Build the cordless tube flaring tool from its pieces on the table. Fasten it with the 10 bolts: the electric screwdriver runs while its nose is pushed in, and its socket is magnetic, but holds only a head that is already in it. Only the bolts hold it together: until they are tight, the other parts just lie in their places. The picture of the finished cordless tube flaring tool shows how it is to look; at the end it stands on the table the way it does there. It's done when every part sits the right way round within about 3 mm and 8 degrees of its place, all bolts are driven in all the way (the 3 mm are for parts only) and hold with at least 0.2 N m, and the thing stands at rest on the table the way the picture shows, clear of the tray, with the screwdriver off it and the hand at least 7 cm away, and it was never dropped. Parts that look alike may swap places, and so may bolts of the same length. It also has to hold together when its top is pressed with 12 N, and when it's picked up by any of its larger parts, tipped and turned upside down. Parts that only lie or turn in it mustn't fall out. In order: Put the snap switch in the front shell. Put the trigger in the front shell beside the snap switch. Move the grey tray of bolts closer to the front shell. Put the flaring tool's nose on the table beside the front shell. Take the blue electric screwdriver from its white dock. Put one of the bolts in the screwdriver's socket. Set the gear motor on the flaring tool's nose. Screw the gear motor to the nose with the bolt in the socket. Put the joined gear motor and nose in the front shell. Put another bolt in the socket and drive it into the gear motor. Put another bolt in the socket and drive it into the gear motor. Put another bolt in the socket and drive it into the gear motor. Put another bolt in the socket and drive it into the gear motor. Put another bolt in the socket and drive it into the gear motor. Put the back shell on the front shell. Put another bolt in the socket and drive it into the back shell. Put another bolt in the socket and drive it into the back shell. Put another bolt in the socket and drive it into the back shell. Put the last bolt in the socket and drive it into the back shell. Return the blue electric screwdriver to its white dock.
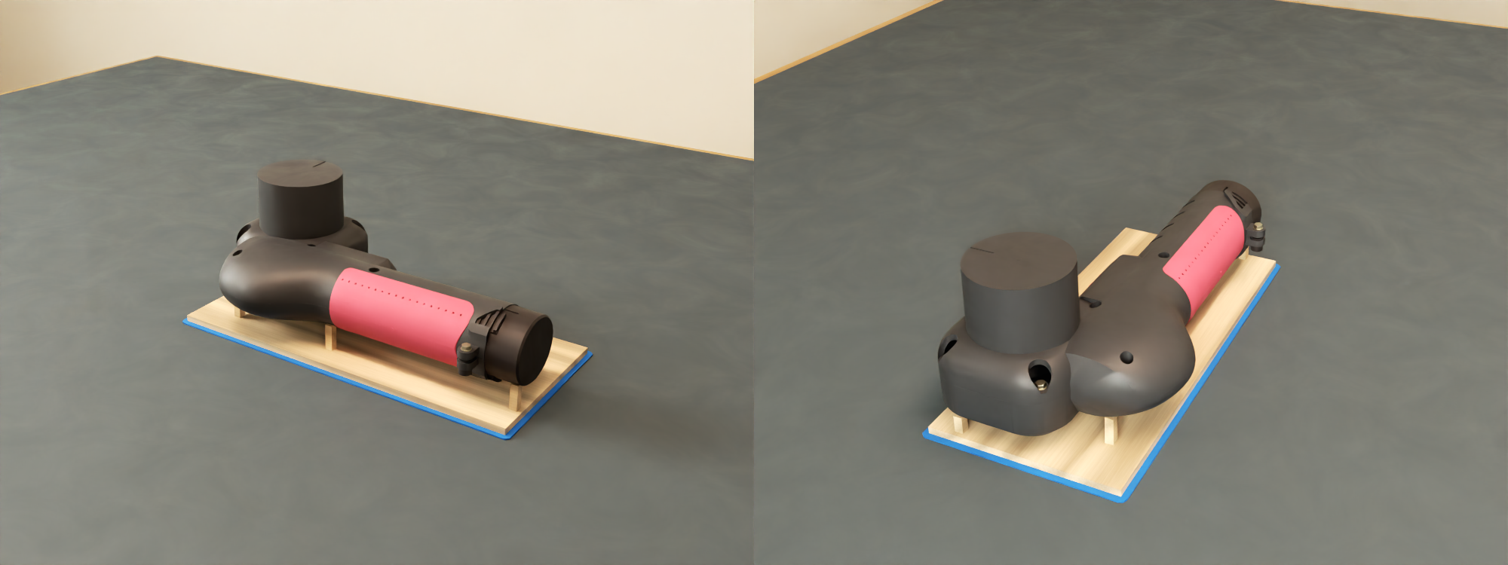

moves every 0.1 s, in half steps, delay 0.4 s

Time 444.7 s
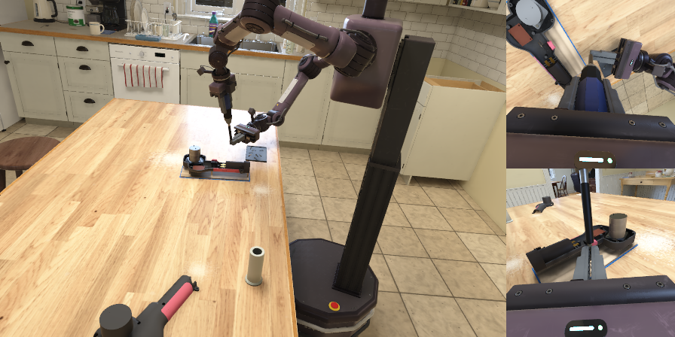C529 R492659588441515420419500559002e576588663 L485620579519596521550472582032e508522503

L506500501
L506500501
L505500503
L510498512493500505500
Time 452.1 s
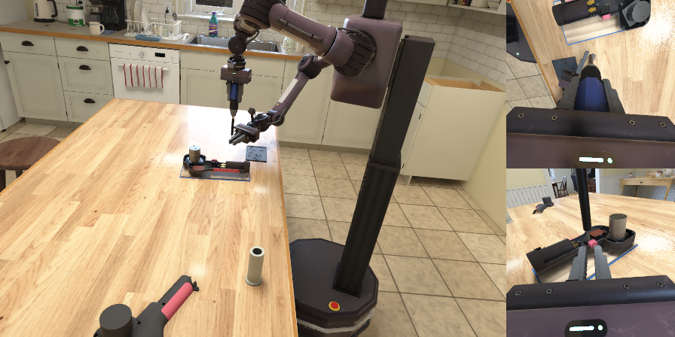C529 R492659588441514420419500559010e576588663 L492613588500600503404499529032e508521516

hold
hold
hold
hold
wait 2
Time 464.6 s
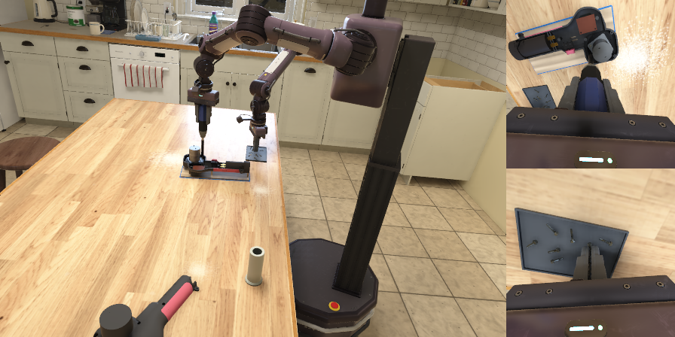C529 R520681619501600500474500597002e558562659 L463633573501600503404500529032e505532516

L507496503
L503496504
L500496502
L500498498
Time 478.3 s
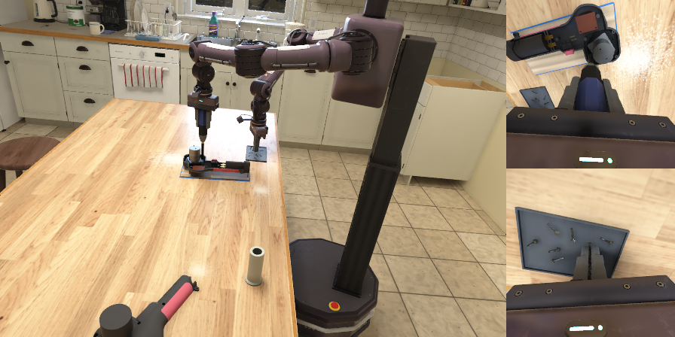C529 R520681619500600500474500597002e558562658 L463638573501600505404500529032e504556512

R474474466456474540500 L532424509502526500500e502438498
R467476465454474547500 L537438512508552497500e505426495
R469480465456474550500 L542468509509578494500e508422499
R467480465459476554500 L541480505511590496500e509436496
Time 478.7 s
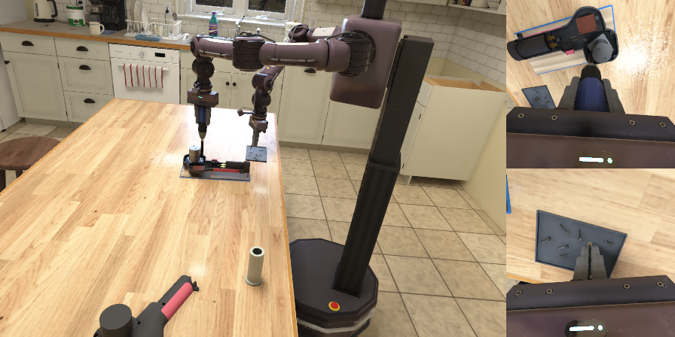C529 R517673617493599490468507594002e563557666 L463632573501600503404500529032e503549511

R465478466459478556500 L541480505516594497500
R470476467462480558500 L543480504518594499500e508476486
R470472469462484560500 L542478507519592503500
R470472469464488559500 L544478506521592502500
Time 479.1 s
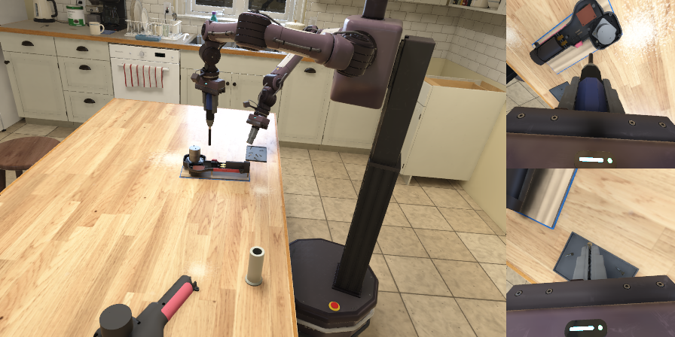C529 R510668609468584455445522581002e576560678 L471621575505600507423499563032e505533509

R472472468468490559500 L544480506521590502500
R468484457476494545500 L540488505521582504500
R464496447485498527500 L533498502519570507500
R467502451 L520512500513544504500
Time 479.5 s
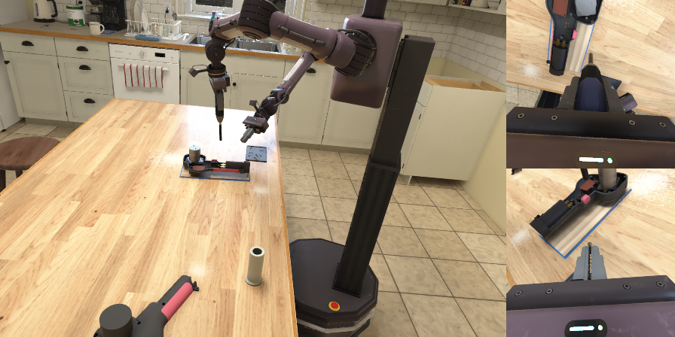C529 R503662602448548429425515565002e583572678 L479617577512598513484489598032e507526505

R476504466 L508522499
R489502484500500500500 L504516499502502500500
hold
hold
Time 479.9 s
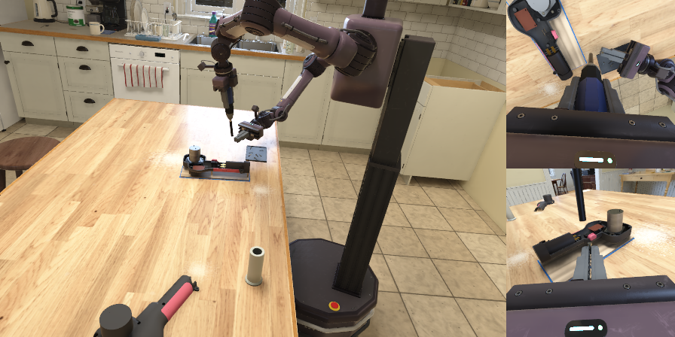C529 R495659593442515420419501559002e582588667 L488615578519596519544475586032e508523501

R504498499 L504496499
hold
hold
hold
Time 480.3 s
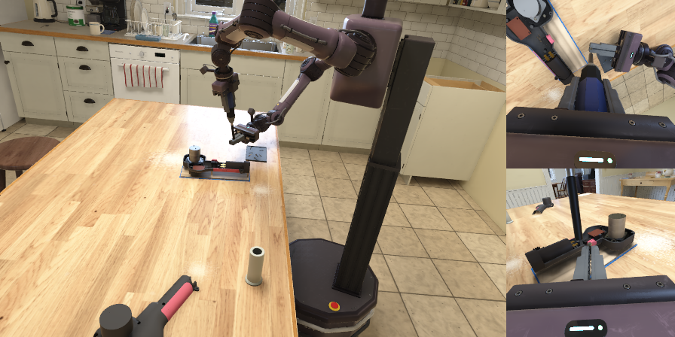C529 R491660588441514420419500559002e580591663 L488618578520596520550473582032e507525501

hold
hold
hold
hold
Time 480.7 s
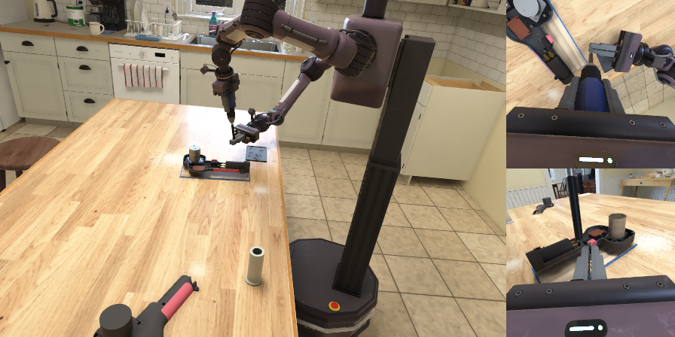C529 R491659588441514420419500559002e580591663 L489618578520596520550473582032e507525500

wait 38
L498498502
L491500506500500498500
L487502508
L489506506
L494506503
L500504500
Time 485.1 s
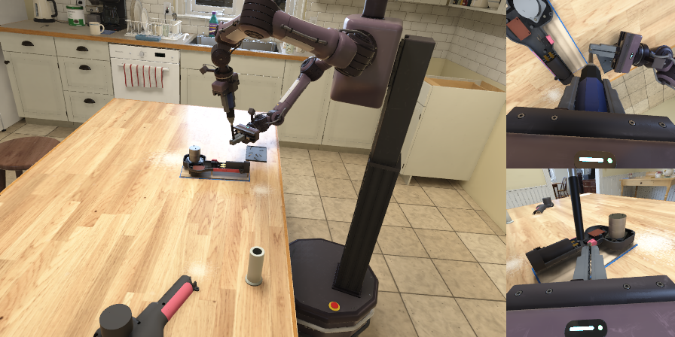C529 R491660588441514420419500559002e580591663 L488619579520596520550473582032e507525501

L502502500
hold
L504500501
L506500501
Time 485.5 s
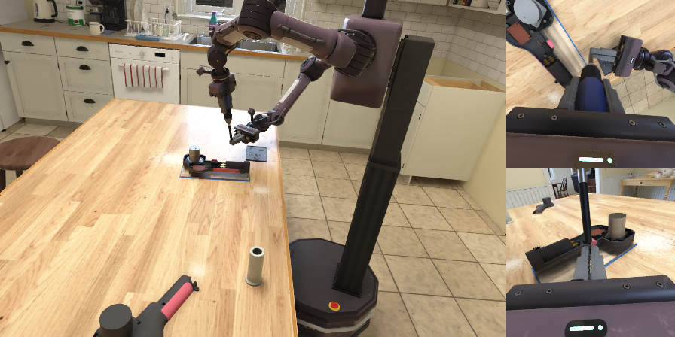C529 R491660588442514420419501559002e580591663 L485620580521596519550472582032e507526504

L506500501
L505500503
hold
L506500501
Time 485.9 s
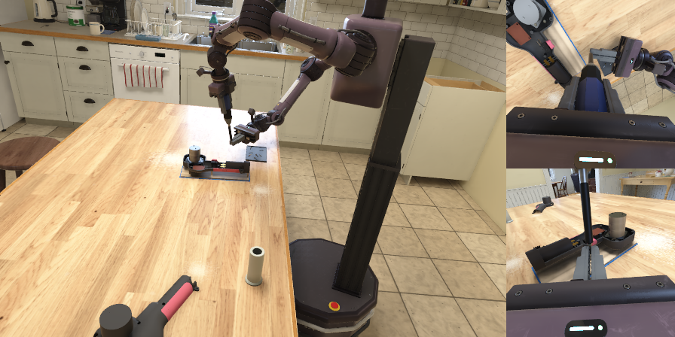C529 R492660588442514420419501559002e580591663 L485621580521596520550472582032e507527504

hold
L506500501
L509500506496500501500
L515496516489500508500
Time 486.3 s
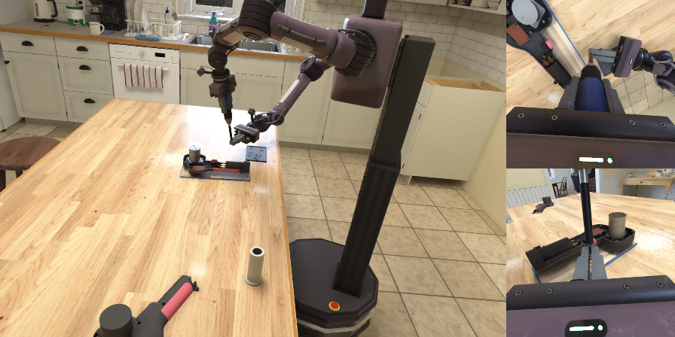C529 R492660588442514420419500559002e580591663 L486621581521596520550472582032e506527504

L520494523483486509500
L521494525479458508500
L521496525477436506500
R502494498 L520498521479428508500
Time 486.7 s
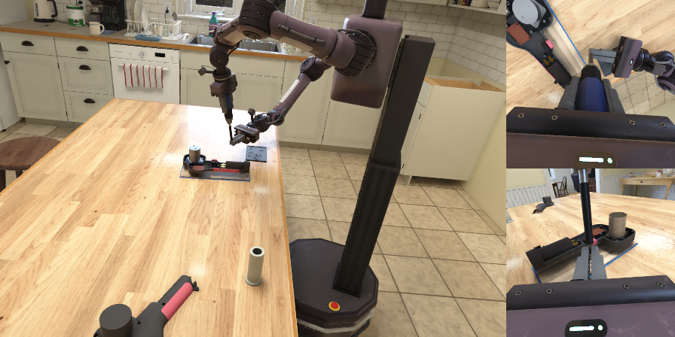C529 R492660588442515420419500559002e580591663 L487621581519597517550476583032e506526505

L517500515485426507500
L510502508492426503500e497514519
L504502501498428500500
L502502498500428500500e500504498
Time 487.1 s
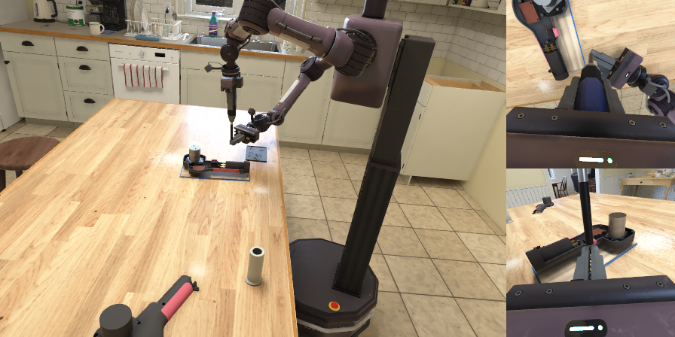C529 R492660588441514420419500559002e580591663 L490619587509599504520494598032e506525515

L502502498500428500500
L502500498500428500500e497512494
L502500498502428500500
L504500497502428500500e499500496
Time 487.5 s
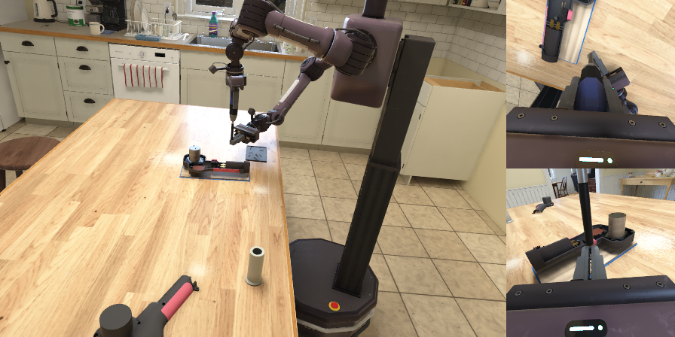C529 R492660589442514420419501559002e580590663 L492620589505600502465499594032e506527519

L504500497500428500500
L504500499500428500500
L504502499500446500500e498512502
L502502498500484500500
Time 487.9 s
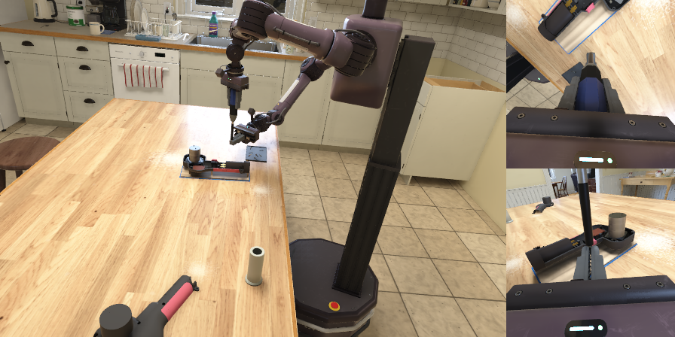C529 R491660588442514420419500559001e580591664 L492619589503600505422499562032e506529516

L502502498500510500500
hold
hold
hold
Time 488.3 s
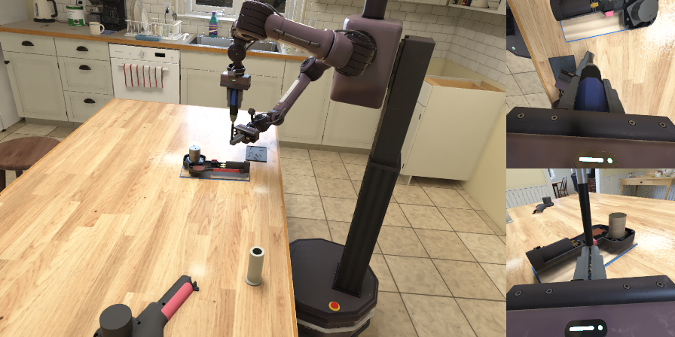C529 R492660588442514420419500559001e580591664 L492620589501600505403499523032e505529515

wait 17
R502496500498500502515
R502496500498500502506
L502494498
L502482498e503486508
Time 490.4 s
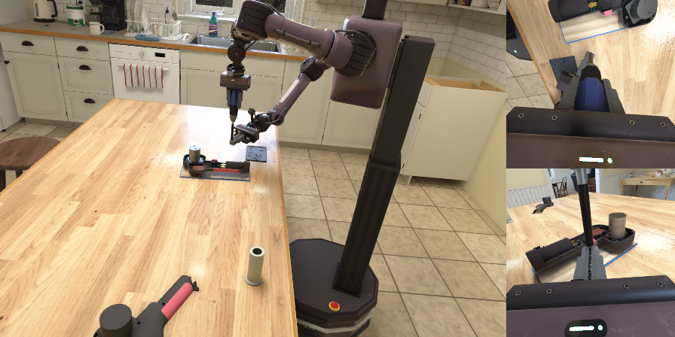C529 R491660588442514420419500559001e580591664 L492620589501600506404499528032e506529515

L502472500e507472507
L502468500
L502474500
L502484500e503490506
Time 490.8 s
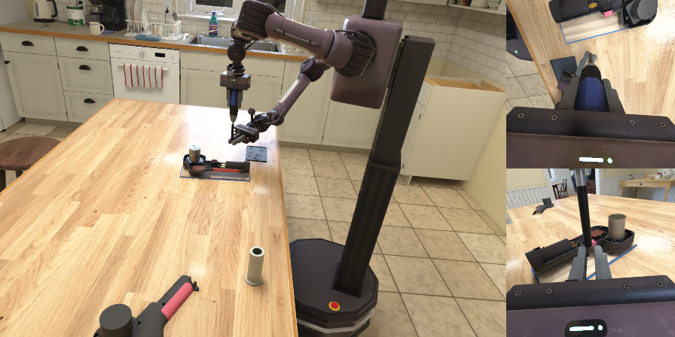C529 R491659588441513420419500559016e580591663 L492619588501600505404500528032e506529515

hold
hold
hold
hold
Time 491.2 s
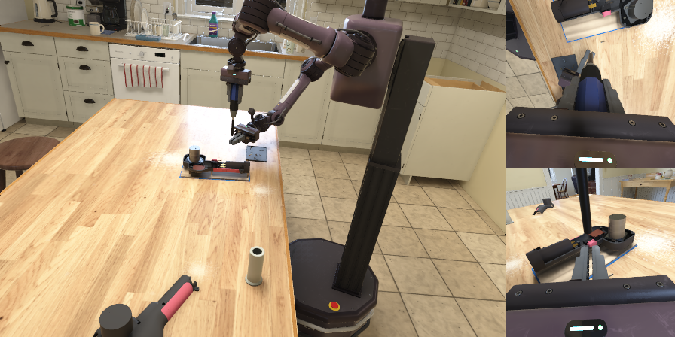C529 R492659588441513420419500559005e580591663 L492614589501600505404499528032e507524515

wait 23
R502498498500500500495
hold
R502498500
hold
hold
hold
hold
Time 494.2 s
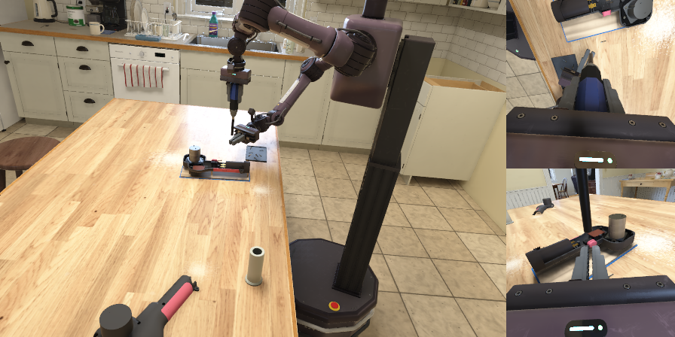C529 R491660588441513420419500559005e580591663 L492614589501600505404499528032e507523516

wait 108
L504494497
R504484497 L511486496
R504468497 L521472492
R504450499 L536454485e514462485
R504440499 L549438479e520448478
R504444499 L557432476e526444475
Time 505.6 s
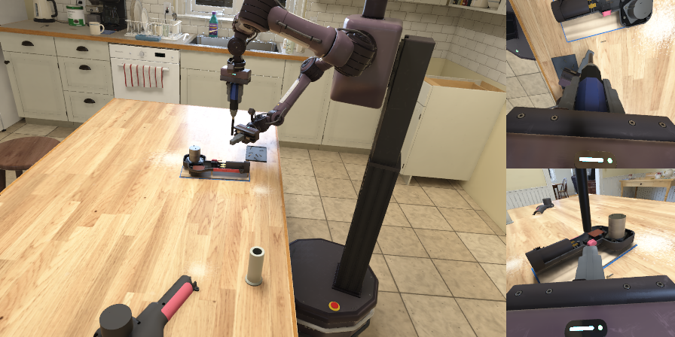C529 R491660588441513420419500559000e580591663 L492614589501600505404499528032e507523515

R504460499 L555434478e526450477
R502480500 L540450485
R500492500 L527466489
R502498498500500500500 L513482494
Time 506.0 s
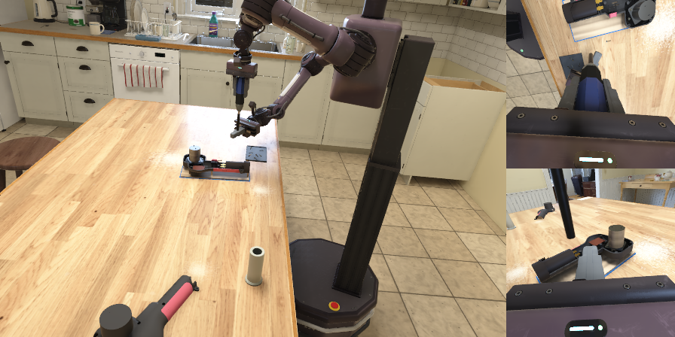C529 R491650588441513420420500559000e580585669 L499605586501600506404499528032e510516511

hold
hold
R502498500
hold
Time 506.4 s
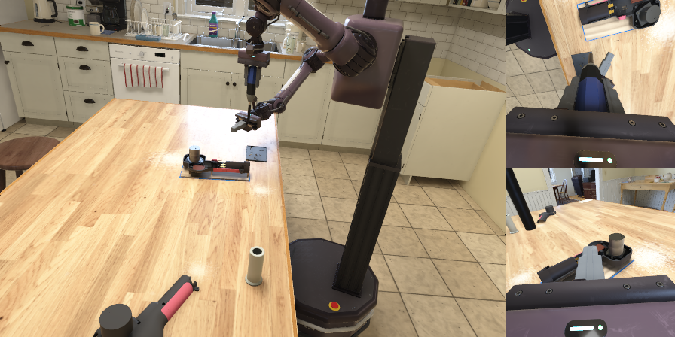C529 R492645588441513420419500559000e581581672 L508594583501600506404499528032e514508506

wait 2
B500500501
B500500509
B500500525
B500500542
B501501554
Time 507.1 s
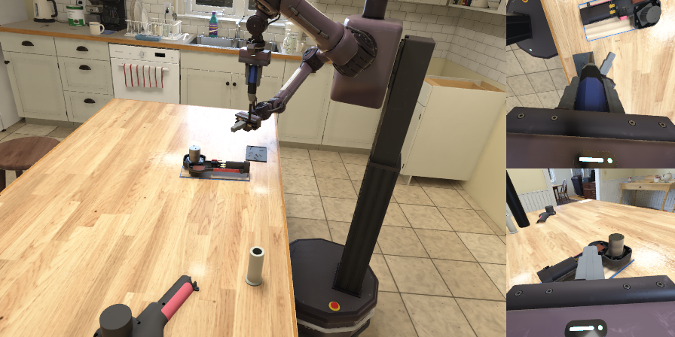C529 R492644588441513420419500559000e581581672 L508594582501600505404499528032e514508506

B501501562
B500501564
B500501561
B501501553
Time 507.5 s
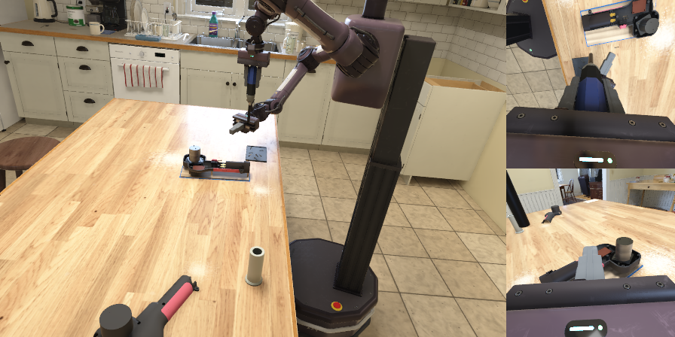C529 R490645580447513416415500553000e573581669 L507594575501600505402499521032e518508499

B500500540
B500500523
hold
hold
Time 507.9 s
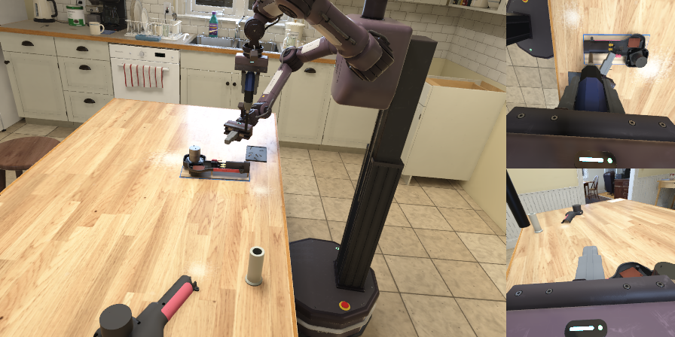C529 R488645554464513408407500536000e552581659 L505594553500600506400500502032e531508481

hold
hold
hold
hold
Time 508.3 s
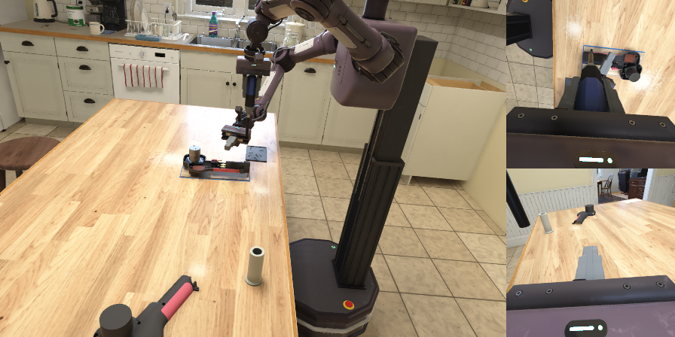C529 R489644544472514405404500528000e544581653 L506594544499600506400499494032e538508474

hold
hold
hold
hold
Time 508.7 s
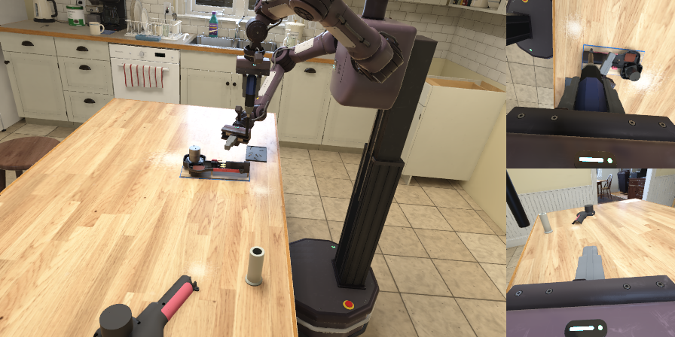C529 R489645545472513405404500529000e544581653 L506594545499600505400499494032e537508475

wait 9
R502500502501500494500
R501502506500504480500
R498504511501508461500
R497510517501512439500
R494512523502518422500
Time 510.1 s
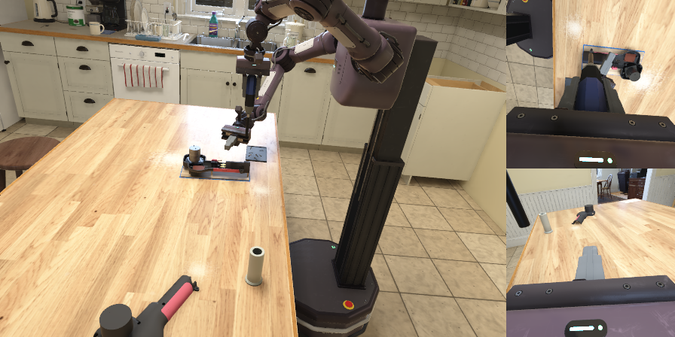C529 R489645545472514405404501529000e544581653 L506594545499600506400499494032e537508475

R495514527503524414500
R495514527503528412514
R495516527505534414506
R495514527505538416507e495482505
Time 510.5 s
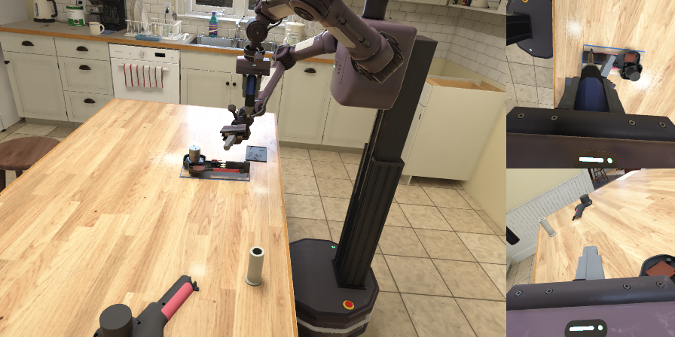C529 R488647548472525407414535536000e545579656 L506594545499600506400499494032e537508475

R495514529506544418500
R495514527506548420500
R497516527506552422500
R495514529507556424500
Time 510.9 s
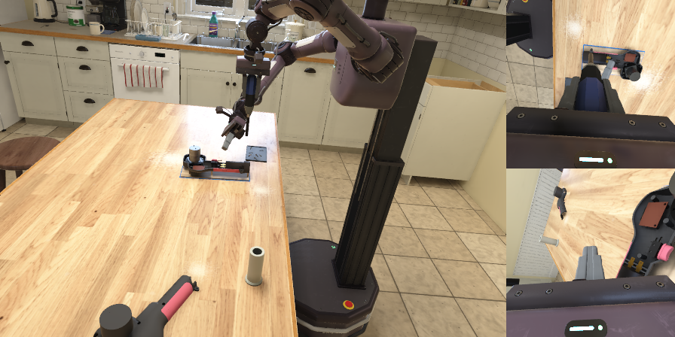C529 R486650554474546415464577552001e546575660 L506594545499600505400499494032e537508475

R495514529509560427500
R495514529510562431504
R495514529511566435500e482498479
R495512531513570439500
